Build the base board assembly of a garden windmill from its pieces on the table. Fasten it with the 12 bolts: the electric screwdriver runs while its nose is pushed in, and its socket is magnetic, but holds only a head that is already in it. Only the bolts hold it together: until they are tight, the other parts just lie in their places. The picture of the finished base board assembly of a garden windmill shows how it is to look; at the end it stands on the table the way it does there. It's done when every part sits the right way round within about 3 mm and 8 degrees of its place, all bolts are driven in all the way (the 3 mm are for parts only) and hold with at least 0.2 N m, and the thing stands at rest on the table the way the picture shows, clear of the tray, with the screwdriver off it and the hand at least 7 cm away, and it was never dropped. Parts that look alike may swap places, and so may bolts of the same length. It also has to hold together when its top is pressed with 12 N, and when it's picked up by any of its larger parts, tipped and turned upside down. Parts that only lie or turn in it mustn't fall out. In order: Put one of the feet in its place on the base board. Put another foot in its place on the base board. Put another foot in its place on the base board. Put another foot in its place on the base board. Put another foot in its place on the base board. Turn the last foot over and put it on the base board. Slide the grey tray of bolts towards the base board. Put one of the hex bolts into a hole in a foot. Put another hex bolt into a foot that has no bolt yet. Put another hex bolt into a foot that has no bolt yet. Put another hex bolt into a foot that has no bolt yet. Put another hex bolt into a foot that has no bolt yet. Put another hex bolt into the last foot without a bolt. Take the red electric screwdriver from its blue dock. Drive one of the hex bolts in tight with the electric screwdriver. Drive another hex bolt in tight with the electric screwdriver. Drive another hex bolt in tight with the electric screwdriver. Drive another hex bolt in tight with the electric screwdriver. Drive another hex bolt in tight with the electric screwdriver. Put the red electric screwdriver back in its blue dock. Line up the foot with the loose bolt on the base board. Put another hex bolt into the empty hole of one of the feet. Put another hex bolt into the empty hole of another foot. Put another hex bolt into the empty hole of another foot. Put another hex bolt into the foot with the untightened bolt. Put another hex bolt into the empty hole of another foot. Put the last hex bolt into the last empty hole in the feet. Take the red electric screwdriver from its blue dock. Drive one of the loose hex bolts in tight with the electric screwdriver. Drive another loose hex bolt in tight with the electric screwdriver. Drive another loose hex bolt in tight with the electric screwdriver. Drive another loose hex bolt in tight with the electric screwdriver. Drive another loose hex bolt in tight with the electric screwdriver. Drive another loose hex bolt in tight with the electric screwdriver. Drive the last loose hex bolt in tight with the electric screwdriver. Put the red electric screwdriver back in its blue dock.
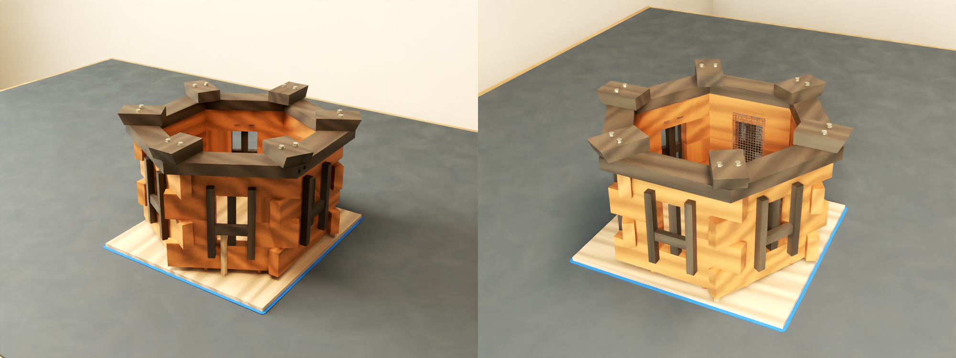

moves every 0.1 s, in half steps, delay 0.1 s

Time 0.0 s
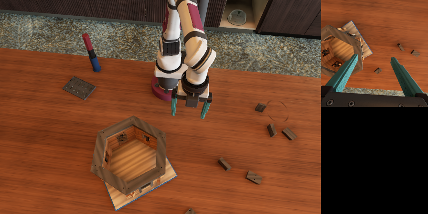C558 R522655336502600498599498488080

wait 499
R506498500
R518492503502504496500
R539490505502510493500
R569502508503514492500
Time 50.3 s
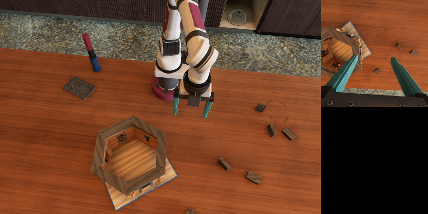C558 R526654336504600499599496484080

R590516511506516492500
R597530513509516492500
R597542513509516492500
R597548513509518492500
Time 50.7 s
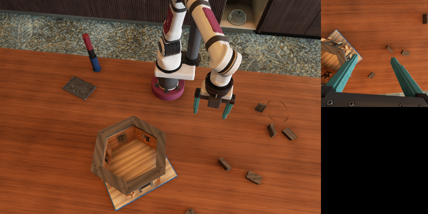C558 R545660338508600503596493473080

R597550513512518492500
R596552511512518492500
R594554513512518492500
R594558513510520491500
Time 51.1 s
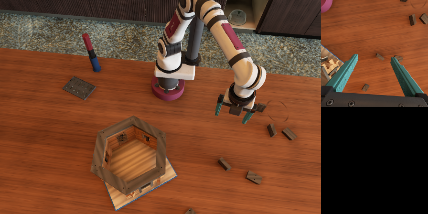C558 R564671341512599510591493460080

R593560511510520491500
R593560511510520491500
R593558511509518489500
R593558511509518489500
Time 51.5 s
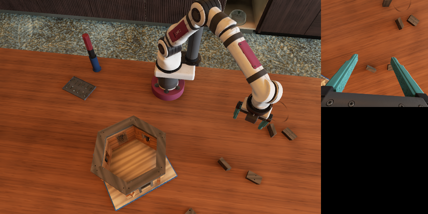C558 R583683344519597516585493447080

R593558511509520489500
R593560511508520491500
R593560511506520489500
R591560513506518489500
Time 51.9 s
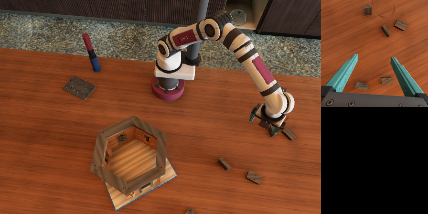C558 R600695346525595519577493437080

R591558513508518488500
R591558513509518489500
R591558513508520491500
R591558513508520491500
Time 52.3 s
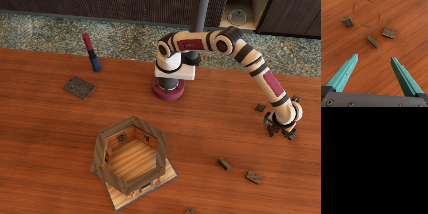C558 R618707349532592522568493427080

R590558514509518492500
R584556514509518492500
R572550511510518494500
R555542510509514495500
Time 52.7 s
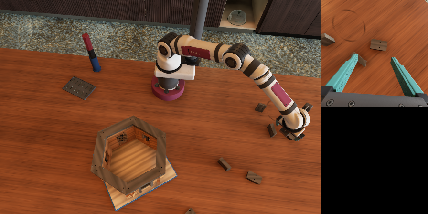C558 R636719352538589523558496419080

R536532508507510496500
hold
R506506500
R501502499
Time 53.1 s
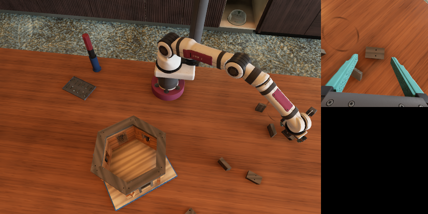C558 R642724354541588525553499415080

hold
hold
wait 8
R504508502
R511522506
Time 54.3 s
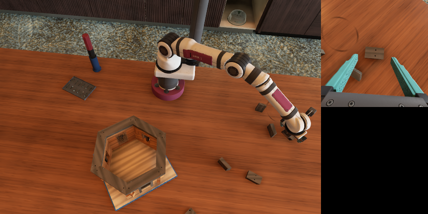C558 R642725354541588525553499415080

R515534511
R519540512
R518536511
R512526508
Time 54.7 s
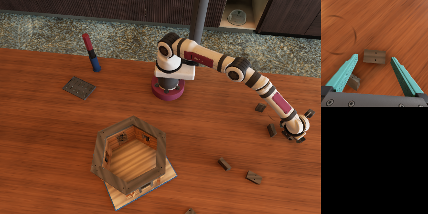C558 R646733356541588525553499415080

R507514505
R505508503
R504506502
hold
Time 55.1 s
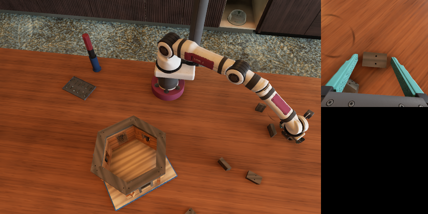C558 R647735357541588525553499415080

hold
R500498500500500500460
R500500500501500501460
R500500500500500500460
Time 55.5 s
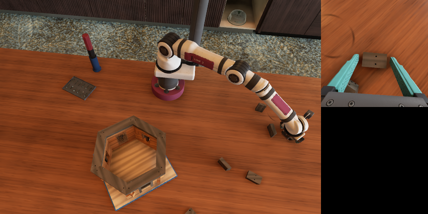C558 R647735357541588525553499415069

R500500500500500500460
R500500500500500500490
R500500500500500500490
R500500500500500500490
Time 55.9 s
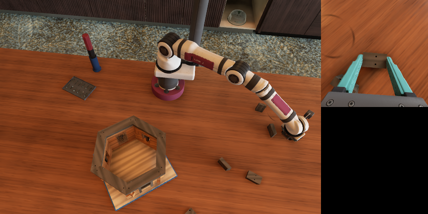C558 R647735357541588525553500415054

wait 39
R500494500
R500480500500498500500
R494462500500492500500
R483444502500480500500
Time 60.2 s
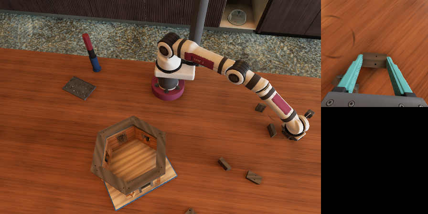C558 R647732357541588526554499416054

R467434502500470500500
R442438501501464501500
R422446500501460501500
R408454499503458503500
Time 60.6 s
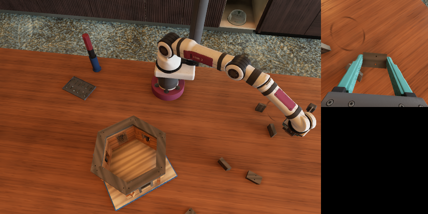C558 R641721357536588532568498427054

R401458500503460503500
R397462501503460503500
R392464502503458503500
R392468502501458504500
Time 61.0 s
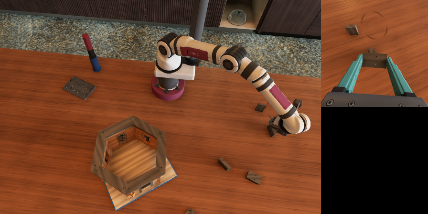C558 R619711356525587542587498451054

R392470499501458504500
R394472498501458504500
R395474499503460503500
R395474499503460503500
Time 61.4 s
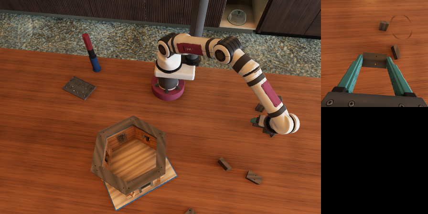C558 R598705356512588547598498478054

R395474499503458503500
R398474500501458504500
R398476500500460503500
R398476497500460503500
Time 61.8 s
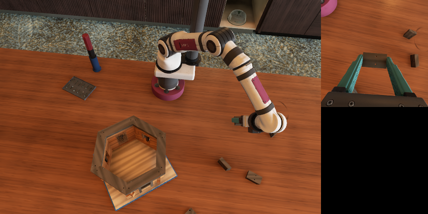C558 R578699356499587548600498506054

R398476497501458504500
R398476497501458504500
R400476498501460504500
R402478498501460504500
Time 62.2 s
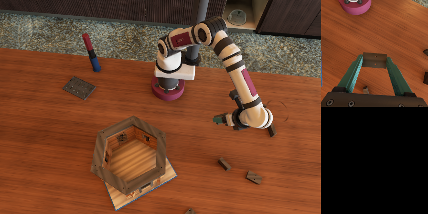C558 R557694356485588546594499533054

R401478497503458503500
R401478497501458501500
R400478495500460503500
R398480497500460503500
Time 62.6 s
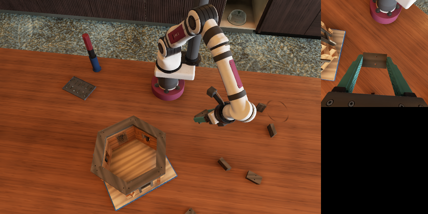C558 R537690356473588540581499558054

R397480498501460504500
R395482497501460504500
R394482495500460503500
R393484496500460503500
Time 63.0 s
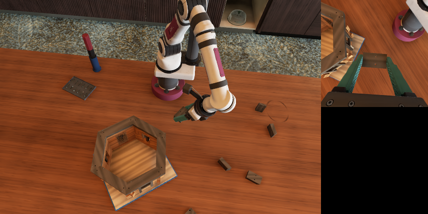C558 R519686356464587532565499576054

R393486496500460503500
R391488495500458503500
R394490495500458503500
R400496495500460503500
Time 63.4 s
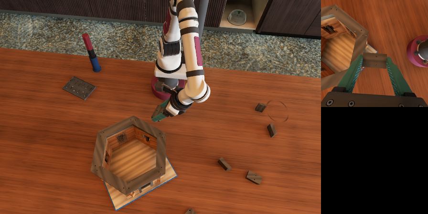C558 R496684356456588520541499591054

R408504493501462504500
R425512494500464503500
R445520495500468503500
R470526497500476503500
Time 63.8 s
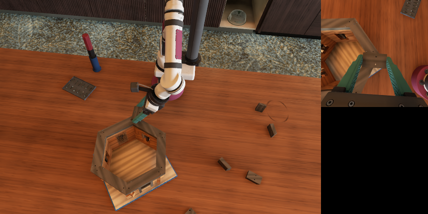C558 R476685356452587507512499599054

R492524497499486501500
R500514497
hold
hold
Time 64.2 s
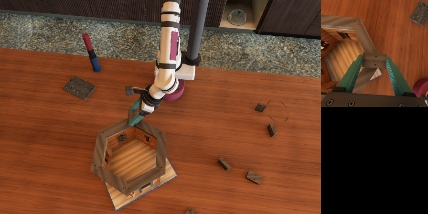C558 R474689355451587502503499600054

hold
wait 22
R500502500
R500508500
R499514499
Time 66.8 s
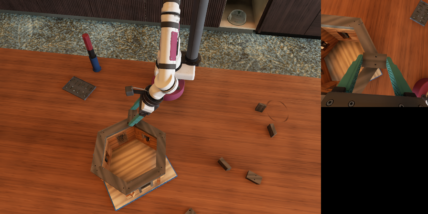C558 R473690355451587502503499600054

R500516500499500499500
R499516501
R500514500
R500512500
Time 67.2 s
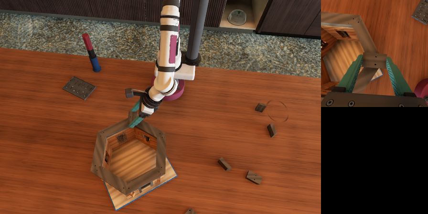C558 R473693355451587502503500600054

R500508500
R500506500500500500520
hold
hold
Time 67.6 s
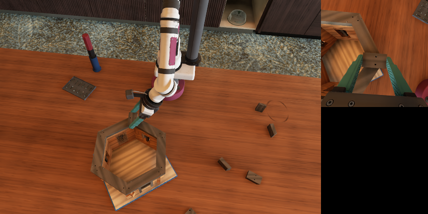C558 R473694355451587502503500600061

hold
hold
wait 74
R503492500
R506476500
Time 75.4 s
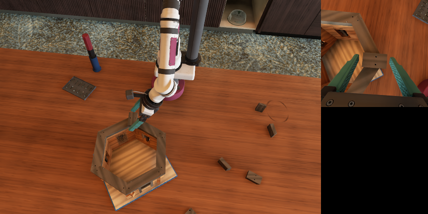C558 R473694355451587502503500600074

R513464502501504501500
R522462504503512503500
R542468508504522502500
R569480511505532503500
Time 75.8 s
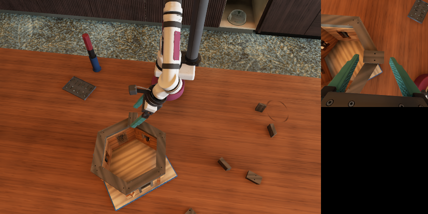C558 R477687356450587505509499600074

R590494514508536503484
R602506519508538503500
R606514520508538503500
R609518521508540503500
